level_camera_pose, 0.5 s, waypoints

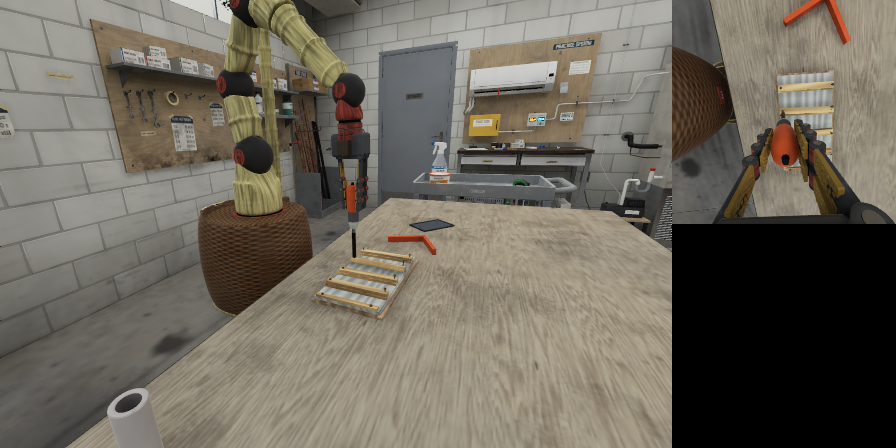R 40 186 802, 2 100 -1, 87 -2 -49, 33. Base. Camera 1141, -1 29 96, 100 3 0
R510547450502600499587498451033 B500500500

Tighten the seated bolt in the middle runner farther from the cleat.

R510547451502600499587498451024
